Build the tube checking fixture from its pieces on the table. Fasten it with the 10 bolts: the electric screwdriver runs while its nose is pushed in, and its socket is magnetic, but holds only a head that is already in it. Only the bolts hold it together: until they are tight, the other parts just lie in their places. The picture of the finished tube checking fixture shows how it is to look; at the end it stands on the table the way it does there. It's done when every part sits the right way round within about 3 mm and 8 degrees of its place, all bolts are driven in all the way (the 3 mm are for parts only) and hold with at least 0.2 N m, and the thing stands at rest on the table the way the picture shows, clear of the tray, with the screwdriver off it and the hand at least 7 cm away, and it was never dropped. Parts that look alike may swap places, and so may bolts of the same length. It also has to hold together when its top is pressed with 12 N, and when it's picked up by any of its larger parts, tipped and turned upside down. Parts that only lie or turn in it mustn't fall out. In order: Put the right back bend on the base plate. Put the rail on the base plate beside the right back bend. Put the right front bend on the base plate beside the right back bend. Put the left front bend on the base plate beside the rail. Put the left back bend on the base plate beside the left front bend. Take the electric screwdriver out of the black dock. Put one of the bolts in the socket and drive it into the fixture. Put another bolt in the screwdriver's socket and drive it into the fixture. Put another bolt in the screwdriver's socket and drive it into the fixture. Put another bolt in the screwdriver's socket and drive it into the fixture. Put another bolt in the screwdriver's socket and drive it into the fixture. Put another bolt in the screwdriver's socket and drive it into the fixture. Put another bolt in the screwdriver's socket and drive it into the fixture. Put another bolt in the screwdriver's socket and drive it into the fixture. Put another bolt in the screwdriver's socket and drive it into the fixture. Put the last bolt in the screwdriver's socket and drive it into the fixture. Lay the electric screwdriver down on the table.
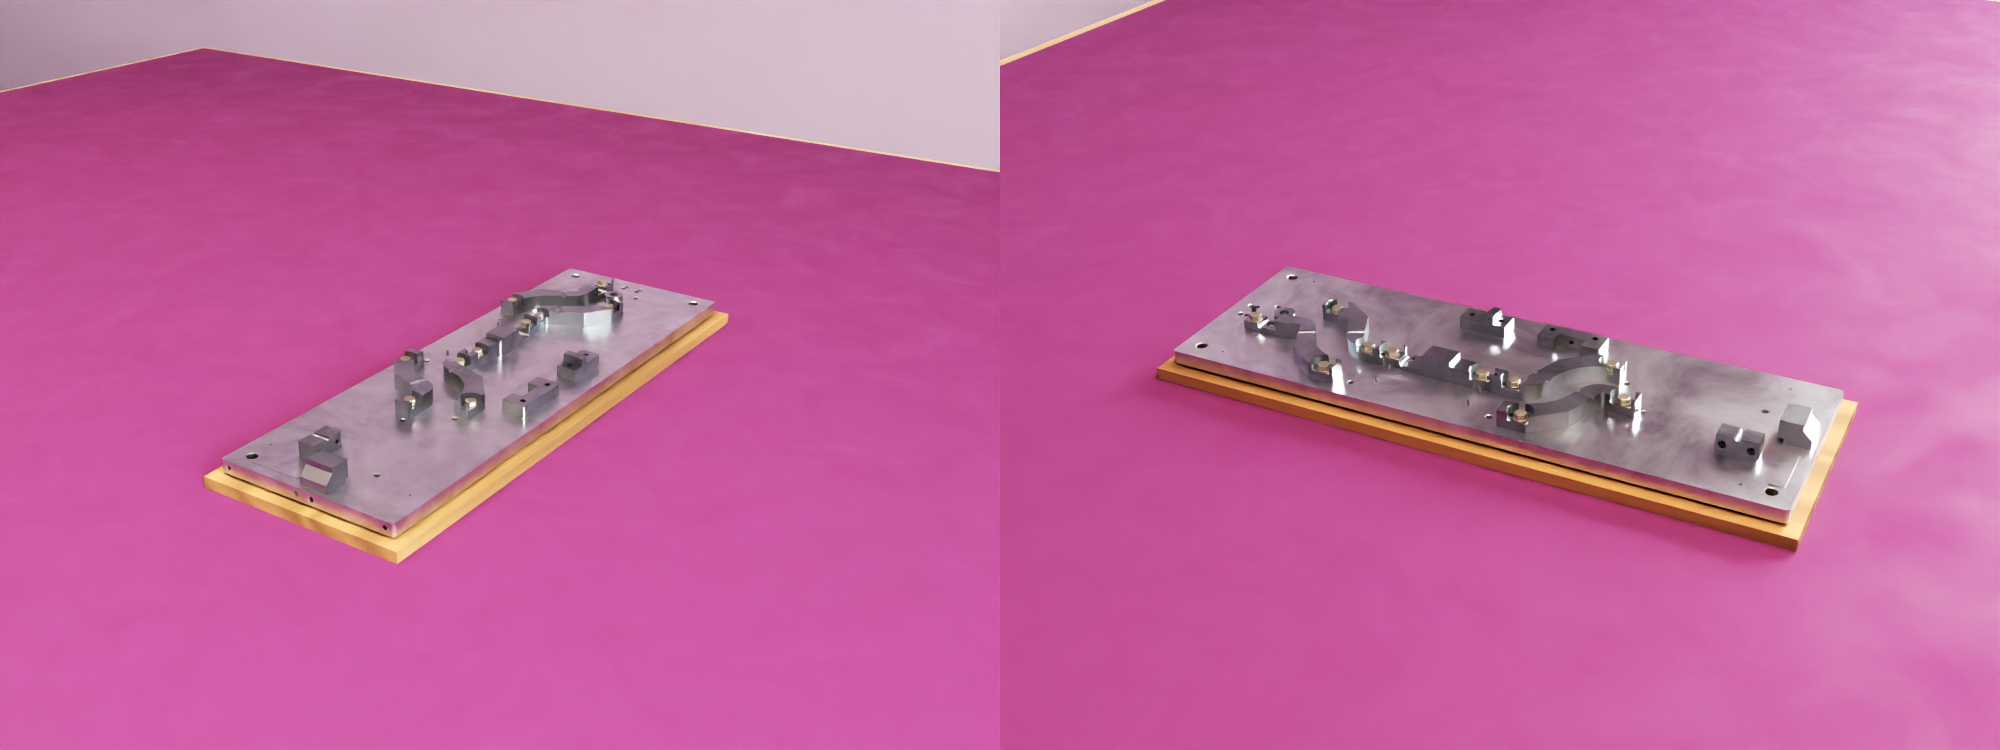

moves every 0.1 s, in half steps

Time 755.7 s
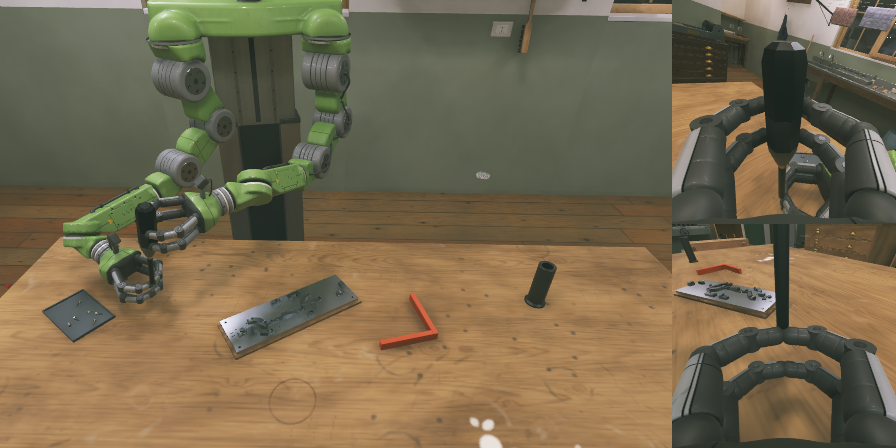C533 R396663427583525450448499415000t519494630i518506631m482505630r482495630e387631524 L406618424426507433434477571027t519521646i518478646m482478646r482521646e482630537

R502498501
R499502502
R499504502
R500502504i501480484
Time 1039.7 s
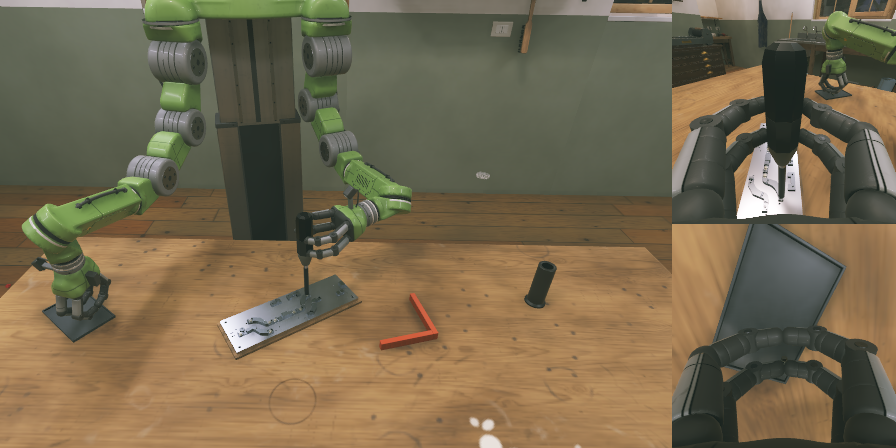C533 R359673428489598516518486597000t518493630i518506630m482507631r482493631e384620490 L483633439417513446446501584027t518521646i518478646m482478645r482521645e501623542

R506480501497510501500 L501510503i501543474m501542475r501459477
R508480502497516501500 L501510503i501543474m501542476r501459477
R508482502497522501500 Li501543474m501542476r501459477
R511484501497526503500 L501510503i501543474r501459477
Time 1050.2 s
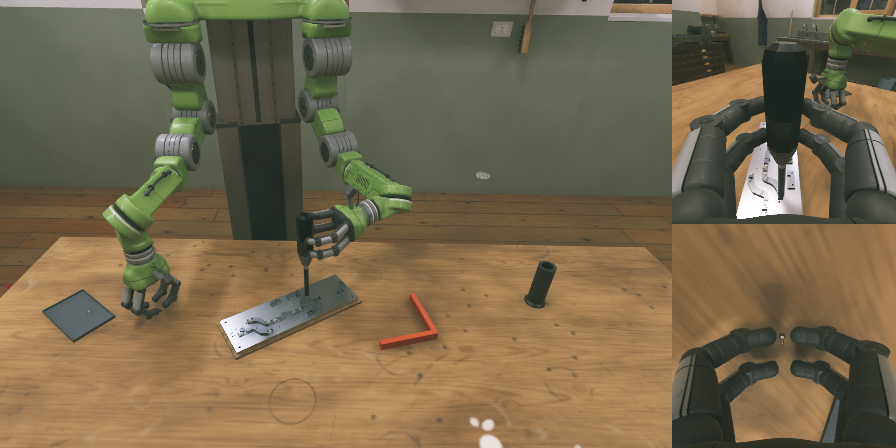C533 R392678429499600500447500415011t518486631i518513631m482514631r482487630e396612508 L483632439417513446446501584027t518520646i518478646m482478646r482521646e501624543

R485508513507500510500i500499500m500499500 L499460502i501543476m501542477r501458475
R493510510 L500464504i501543476m501542477r501458475
R498506504 L501468503i501543476m501542477r501458475e502484496
R499504502 L501480503i501543475m501542477r501458475
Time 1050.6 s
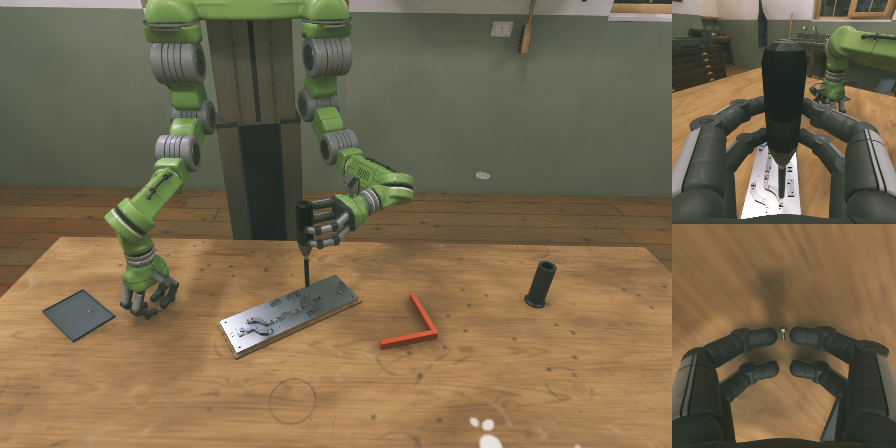C533 R391679430497600503447500415010t518487631i518513631m482513631r482487630e396613508 L483625439417514446446501584027t518520646i518478646m482478646r482521646e501622543

R499502502 Li501543475m501542477r501458475
Li501543475m501542477r501458475
Li501543475m501542477r501458475
Li501543475m501542477r501458475
Li501543475m501542477r501458475
Li501543475m501542477r501458475
Li501543475m501542477r501458475
Li501543475m501542477r501458475
Li501543475m501542477r501458475
Li501543475m501542477r501458475
Li501543475m501542477r501458475
Li501543475m501542477r501458475
Li501543475m501542477r501458475
Li501543475m501542477r501458475
Li501543475m501542477r501458475
Li501543475m501542477r501458475
Li501543475m501542477r501458475
Rt500499501 Li501543475m501542477r501458475
Li501543475m501542477r501458475
Li501543475m501542477r501458475
Li501543475m501542477r501458475
Rt501499501 Li501543476m501542477r501458475
Li501543476m501542477r501458475
Li501543475m501542477r501458475
Rt500503500i500496500m500496500r500504500 Li501543475m501542477r501458475
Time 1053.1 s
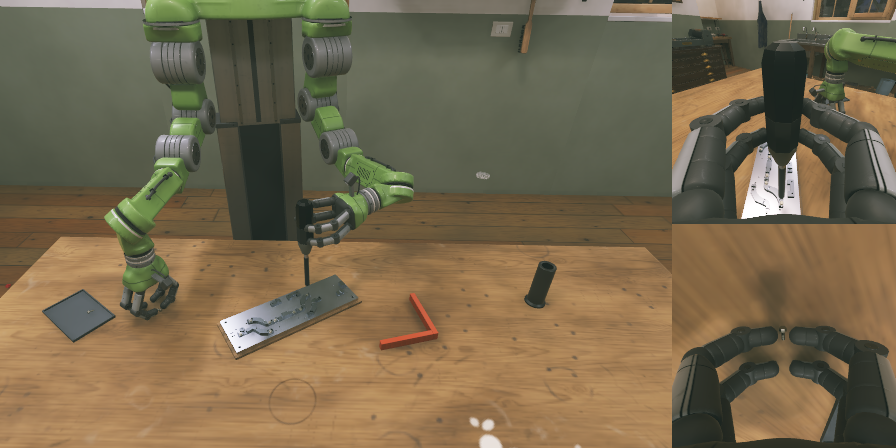C533 R391680430497600502447500415009t519487631i518513631m482513631r482487630e396613508 L483625439417513446446501584027t518520646i518478646m482478646r482521646e501621543

Rt499505500i500495500m500495500r500505500 Lm501542477r501458475
Rm500495500 Lm501542477r501458475
Rt500504500i500495500m500495500r500505500 Lm501542477r501458475
Rt500503500i500495500m500495500r500505500 Lm501542477r501458475
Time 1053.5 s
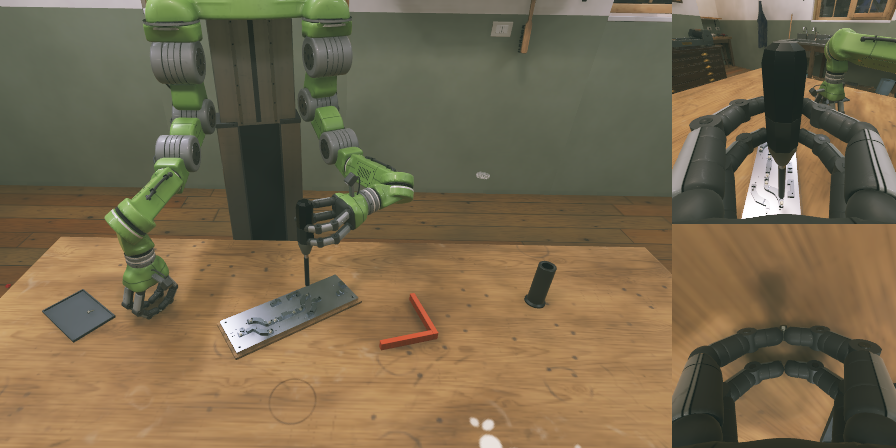C533 R391680430497600502447500415000t518492630i518508631m482507631r482492631e396613508 L484625439417513446446501584027t518520646i518478646m482478646r482521646e501621543

Rt500500499i500498499m500498499r500501499 Lm501542477r501458475
Rt500502498i500496497m500496497r500504497 Lm501542477
R500496500
R500492500t500503499i500495498m500495497r500505498
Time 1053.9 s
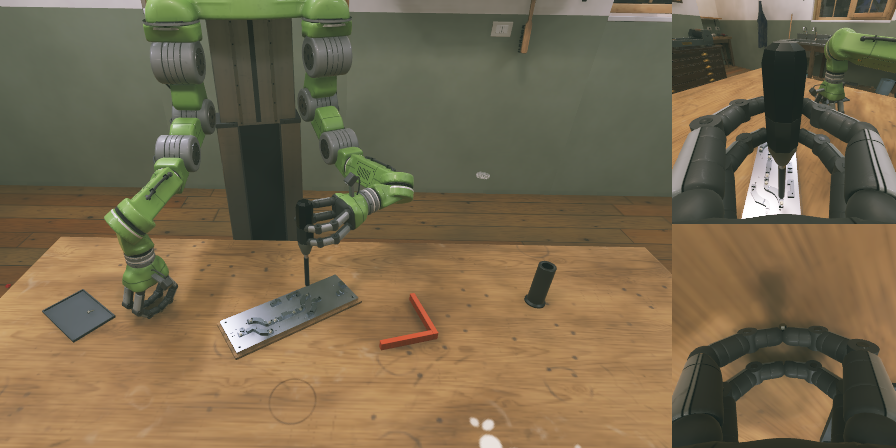C533 R391679430497600502447500415000t519493630i518506630m482506630r482493630e396613507 L483625439417513446446501584027t518520646i518478646m482478646r482521646e501621543

R500486500r500505497
R499486502t500503498i500495497m500494497r500506497
R499488502t500504497i500494496m500493496r500507496
R501492503t500505497i500493496m500492496
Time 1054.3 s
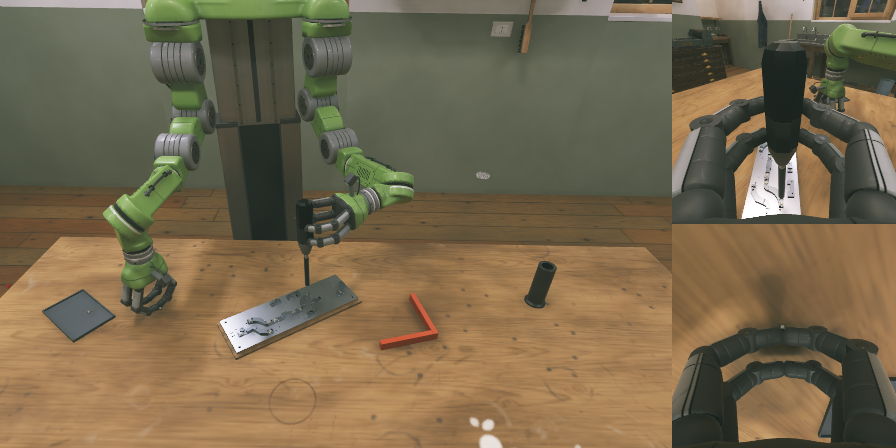C533 R391677430497600502447500415000t519493630i518506630m482505630r482494630e396612507 L484625439417513446446501584027t518520646i518478646m482478646r482521646e501621543

R501494503i500492496r500508496
Rt500506497i500492495m500491495
Rr500509495
hold
Ri500491495
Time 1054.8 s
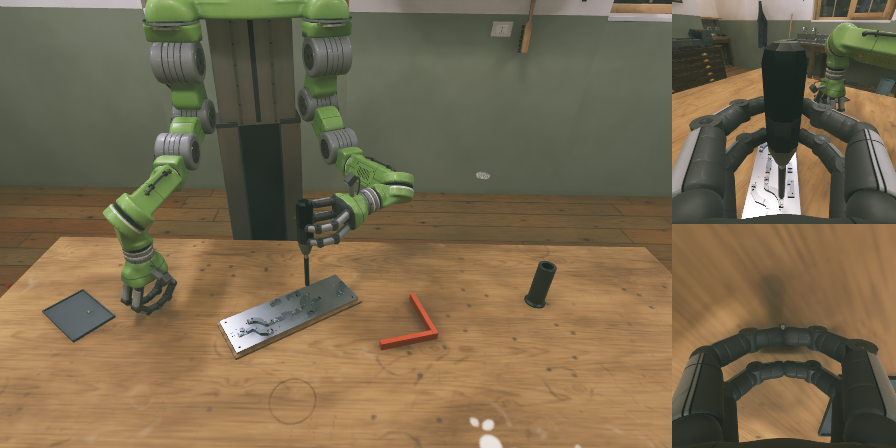C533 R391677430497600502447500415000t519494630i518506630m482505630r482494630e396611507 L484625439417513446446501584027t518520646i518478646m482478646r482521646e501621543

hold
hold
hold
Rt500505497i500492495m500492495r500508496
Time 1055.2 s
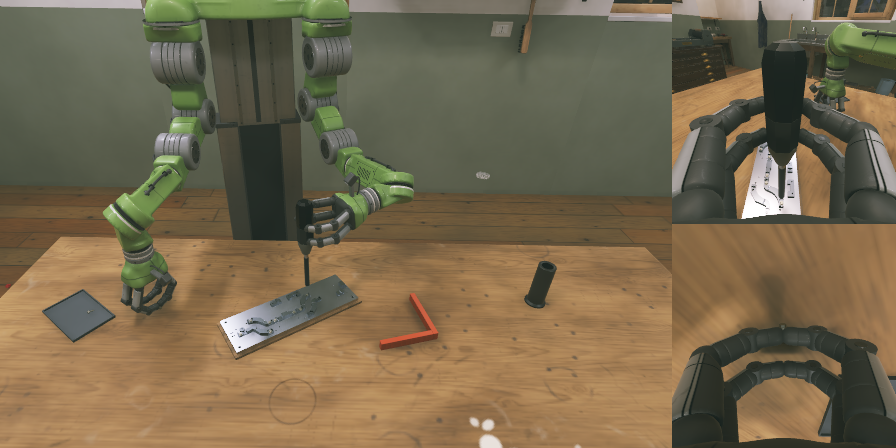C533 R391677430497600503447500415000t519494630i518506631m482505630r482494630e396611507 L483625439417513446446501584027t518520646i518478646m482478646r482521646e501621543

Rt500502498i500496497m500495497r500505498
hold
hold
Ri500495497
Rt500503498m500494497r500506497
Rt500504498i500494496m500493496r500507496
Ri500493496
Rt500505497i500492495m500492495r500508495
Rm500491495r500509495
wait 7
Lm500542476
hold
R499498502498500499500 L493496501
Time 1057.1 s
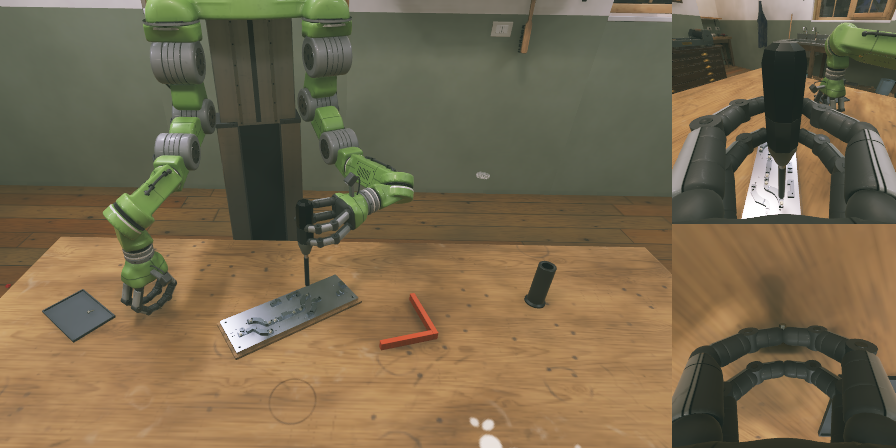C533 R391677430497600503447500415000t519493630i518506630m482505630r482494630e396611507 L483625439417513446446501584027t518520646i518478646m482478646r482521646e501621543

R499498502497500497500 L485494500
R499496502494500493500 L472492498501498503500
R499496502492500488500 L458490496503496503500t501470485
R498496504489500482500 L443488494503496503500
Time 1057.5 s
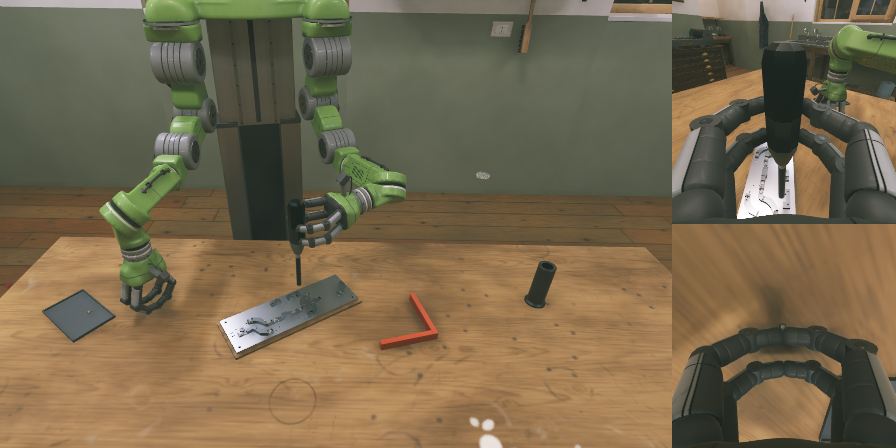C533 R391677430502600499447500415000t519493630i518506630m482505630r482494630e395612510 L478624438417513445445499583027t518520646i518478646m482478646r482521646e499621544

R499494502486500478500e491516524 L431486493505496504500
R501492503483500475500 L419484489506494507500t500470485
R501492503482500472500i501491494 L409482487506492507500e481496513
R499492502481500469500i501491494 L403482486504492506500
